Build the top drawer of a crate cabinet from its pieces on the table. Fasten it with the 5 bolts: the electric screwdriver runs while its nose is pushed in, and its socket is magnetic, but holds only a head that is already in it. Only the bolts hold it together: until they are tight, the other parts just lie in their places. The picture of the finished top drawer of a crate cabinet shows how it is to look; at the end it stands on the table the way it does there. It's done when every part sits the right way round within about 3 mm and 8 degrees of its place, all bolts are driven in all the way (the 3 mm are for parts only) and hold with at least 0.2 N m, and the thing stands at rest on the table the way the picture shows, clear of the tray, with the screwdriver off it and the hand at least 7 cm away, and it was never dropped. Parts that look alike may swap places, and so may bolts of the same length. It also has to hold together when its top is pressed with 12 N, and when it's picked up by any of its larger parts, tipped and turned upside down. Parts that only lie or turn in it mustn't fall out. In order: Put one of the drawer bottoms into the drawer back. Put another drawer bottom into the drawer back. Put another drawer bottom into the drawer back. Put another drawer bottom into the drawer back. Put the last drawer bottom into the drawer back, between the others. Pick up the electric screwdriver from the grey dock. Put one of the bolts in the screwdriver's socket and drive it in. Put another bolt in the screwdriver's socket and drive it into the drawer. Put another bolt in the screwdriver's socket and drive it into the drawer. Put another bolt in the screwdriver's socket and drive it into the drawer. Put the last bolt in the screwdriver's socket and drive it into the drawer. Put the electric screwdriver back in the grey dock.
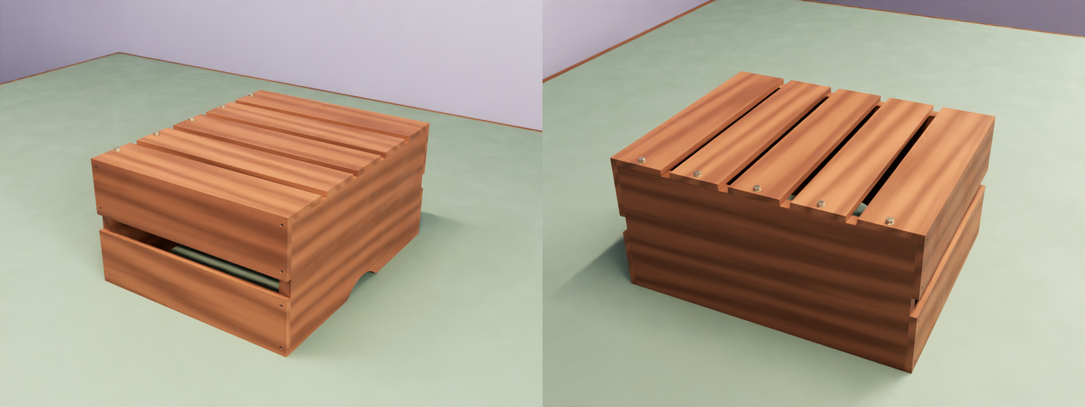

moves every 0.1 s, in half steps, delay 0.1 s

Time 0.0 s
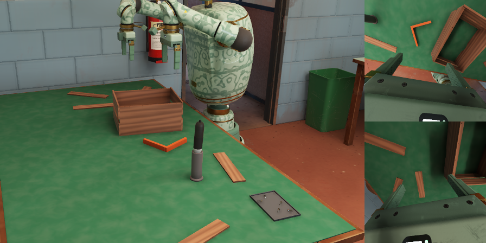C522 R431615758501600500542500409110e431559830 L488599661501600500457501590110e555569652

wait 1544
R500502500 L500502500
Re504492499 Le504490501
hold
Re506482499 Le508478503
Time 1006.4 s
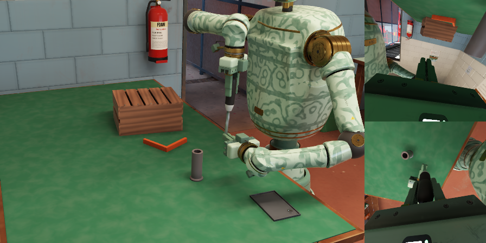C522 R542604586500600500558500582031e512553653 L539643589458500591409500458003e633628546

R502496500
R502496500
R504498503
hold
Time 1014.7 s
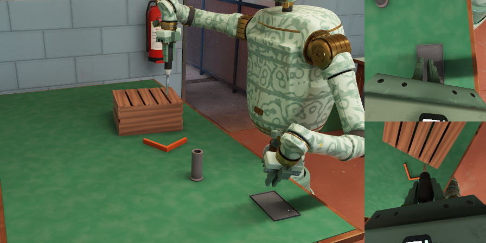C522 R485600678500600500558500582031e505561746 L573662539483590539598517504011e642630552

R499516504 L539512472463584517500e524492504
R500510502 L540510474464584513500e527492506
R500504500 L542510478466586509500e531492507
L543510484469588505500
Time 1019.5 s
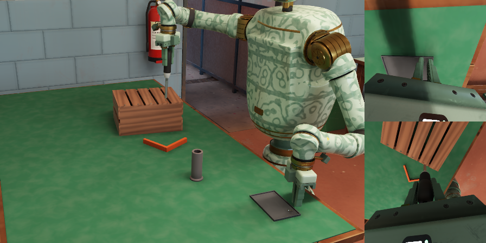C522 R485603679500600500558500582031e506564747 L592673530500600500518500402011e652634567

hold
hold
hold
hold
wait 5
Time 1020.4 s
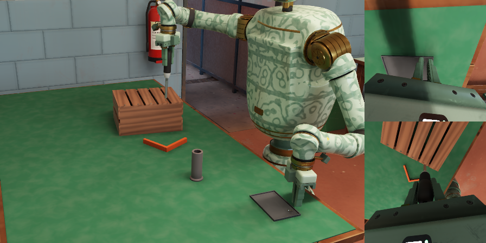C522 R485603679500600500558500582031e506564747 L592673530500600500518500402011e652634567

hold
hold
hold
hold
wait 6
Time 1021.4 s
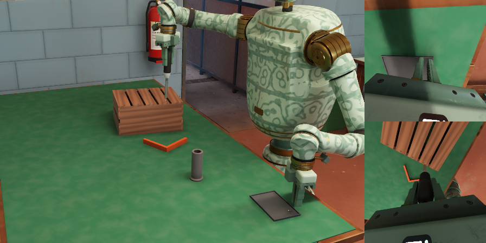C522 R485603679500600500558500582031e506564747 L592673530500600500518500402011e652634567

hold
hold
hold
hold
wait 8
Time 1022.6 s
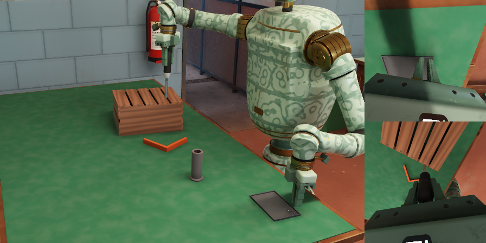C522 R485603679500600500558500582031e506564747 L592673530500600500518500402011e652634567

hold
hold
hold
hold
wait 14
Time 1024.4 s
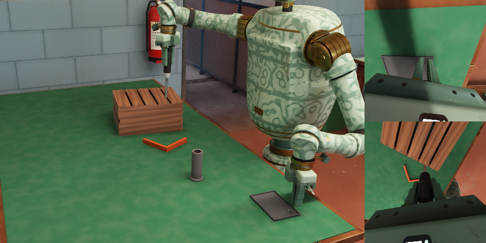C522 R485603679500600500558500582031e506564747 L592673530500600500518500402011e652634567

hold
hold
hold
hold
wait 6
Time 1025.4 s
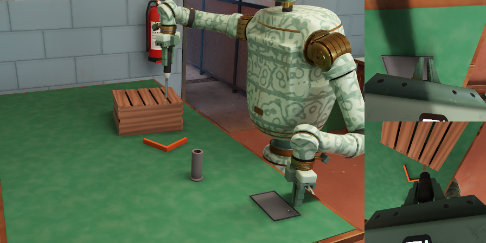C522 R485603679500600500558500582031e506564747 L592673530500600500518500402011e652634567

hold
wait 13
R498498500
R496498499
R494500501
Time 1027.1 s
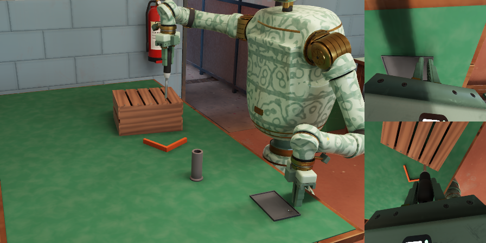C522 R484603679500600500558500582031e506564747 L592673530500600500518500402011e652634567

R492502501
R494504501
R498504500
R500504502
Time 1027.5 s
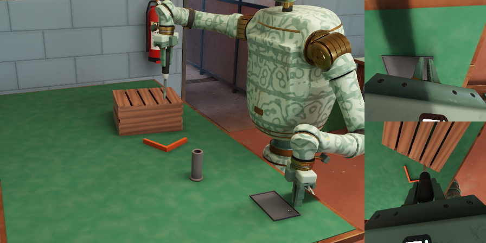C522 R483604679500600500558500582031e506564747 L592673530500600500518500402011e652634567

R500504502
R502506502
R502506500
R500506500
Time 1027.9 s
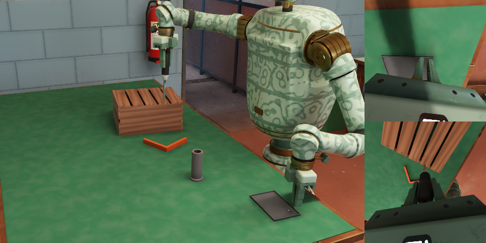C522 R483606679500600500558500582031e506565747 L592673530500600500518500402011e652634567

R500506498
R500504498
R502504500
R502504500
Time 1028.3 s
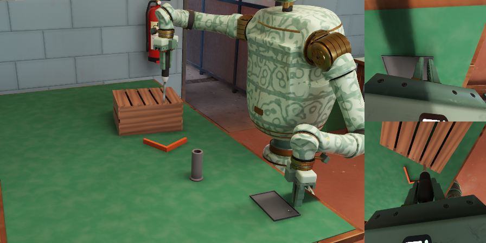C522 R483607679500600500558500582031e506566747 L592673530500600500518500402011e652634567

R500498500
hold
R500498500
hold
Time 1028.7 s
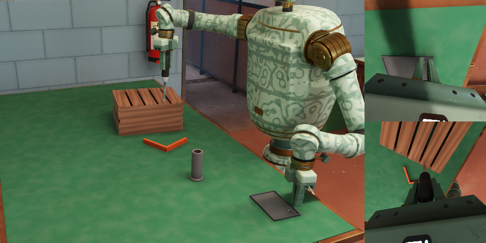C522 R483608679501600500558499582031e506566747 L592673530500600500518500402011e652634567

hold
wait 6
R500502500
R500504500
R500508500
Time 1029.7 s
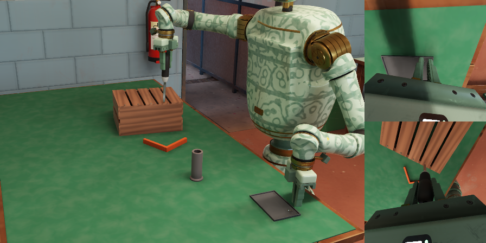C522 R483608679500600500558499582031e506566747 L592673530500600500518500402011e652634567

R500508500
R500508500
hold
R500508500
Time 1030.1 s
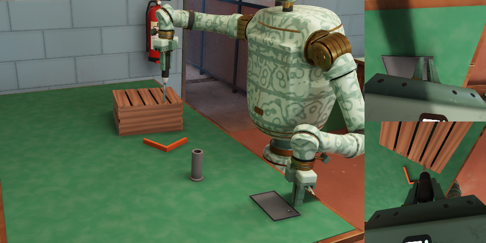C522 R483608679500600501558499582031e506566747 L592673530500600500518500402011e652634567

R500508500
R500508500
R500508500
hold
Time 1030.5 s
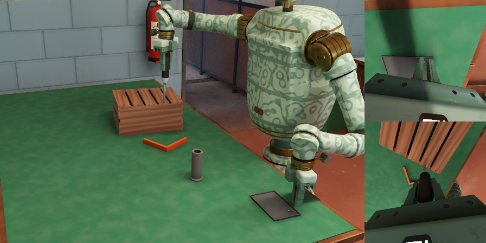C522 R483609679500600501558499582031e506566747 L592673530500600500518500402011e652634567

R500510500
hold
hold
hold
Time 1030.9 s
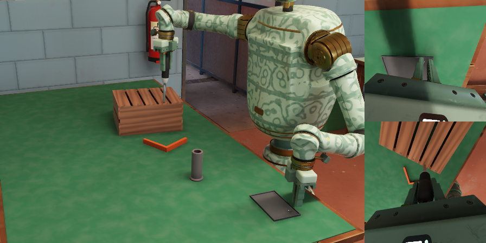C522 R483609679500600501558499582031e506567747 L592673530500600500518500402011e652634567

hold
hold
R500510500
hold
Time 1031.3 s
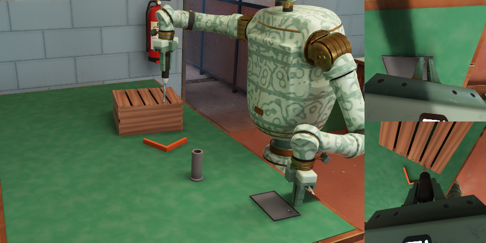C522 R483609679500600501558499582031e506567747 L592673530500600500518500402011e652634567

hold
hold
R500510500
hold
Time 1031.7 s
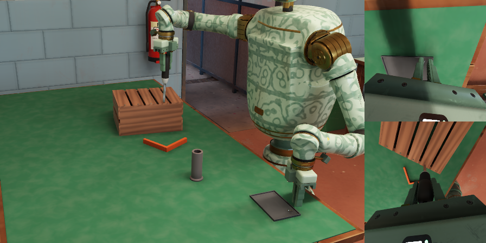C522 R483609679500600501558499582031e506567747 L592673530500600500518500402011e652634567

hold
R500510500
hold
hold
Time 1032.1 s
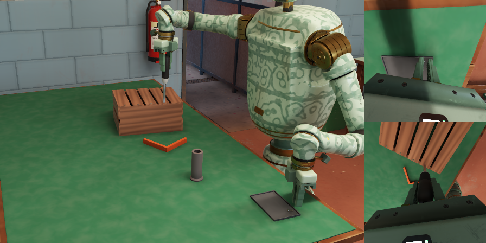C522 R483609679500600501558499582031e506567747 L592673530500600500518500402011e652634567

R500510500
hold
R500510500
hold
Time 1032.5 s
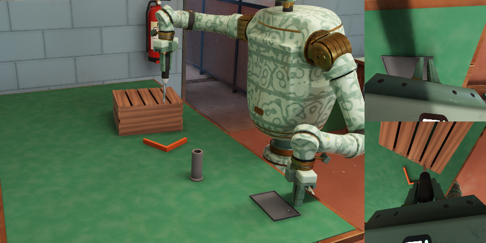C522 R483609679500600501558499582031e506567747 L592673530500600500518500402011e652634567

hold
R500510500
hold
hold
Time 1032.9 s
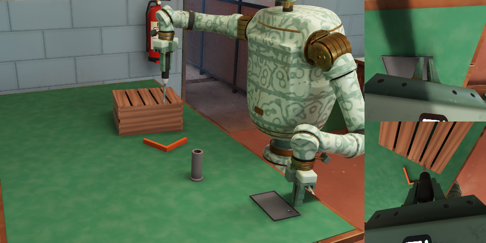C522 R483610679500600501558499582031e506567747 L592673530500600500518500402011e652634567

R500510500
hold
hold
R500512500
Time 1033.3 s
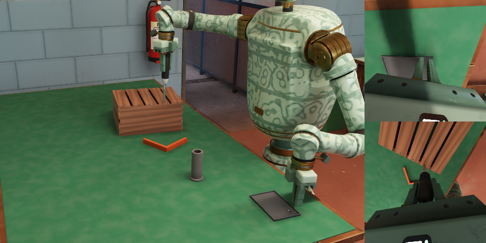C522 R483610679500600501558499582031e506567747 L592673530500600500518500402011e652634567

hold
R500510500
hold
R500510500
